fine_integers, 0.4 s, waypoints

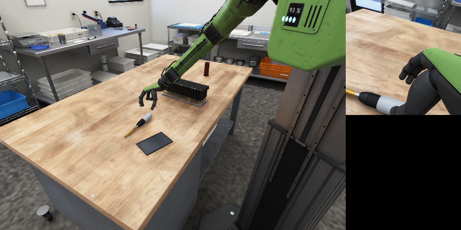R 269 -615 89, 34 20 -92, 58 -82 3, 52, tips 15 13 124, 24 81 125, 6 81 125, -10 40 66. Base. Camera 509 265 606, -34 -77 -54, -91 41 0
26916,-61533,8918,-28487,-9153,-6026,5232,1490,1319,12425,2384,8051,12516,644,8051,12518,-1037,3989,6613,0,0,0

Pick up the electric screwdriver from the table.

28524,-60387,9197,-28425,-9515,-6146,5242,1499,1298,12424,2383,8070,12517,594,8063,12562,-1037,3988,6623,-1,0,11
